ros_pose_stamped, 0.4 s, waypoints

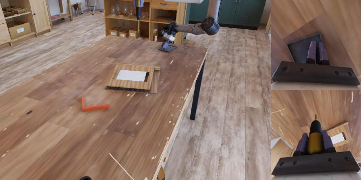R 426 -241 380, -1 1 -100, 17 99 0, 36. L 221 -88 27, 37 -34 -86, -69 -73 0, 6. Base. Camera 1948 346 650, -80 -32 -51, -37 93 0
right_pose: {position: {x: 0.4258, y: -0.2407, z: 0.3803}, orientation: {x: -0.085, y: -0.996, z: -0.002, w: 0.004}}
right_gripper: {position: 0.0356}
left_pose: {position: {x: 0.2207, y: -0.0879, z: 0.0270}, orientation: {x: 0.897, y: -0.357, z: 0.243, w: 0.096}}
left_gripper: {position: 0.0063}
base: {forward: 0.0000, left: 0.0000, turn_left: 0.000}

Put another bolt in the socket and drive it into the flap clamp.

right_pose: {position: {x: 0.4260, y: -0.2409, z: 0.3817}, orientation: {x: -0.085, y: -0.996, z: -0.002, w: 0.004}}
right_gripper: {position: 0.0003}
left_pose: {position: {x: 0.2211, y: -0.0880, z: 0.0276}, orientation: {x: 0.897, y: -0.356, z: 0.242, w: 0.096}}
left_gripper: {position: 0.0113}
base: {forward: 0.0001, left: 0.0000, turn_left: 0.000}
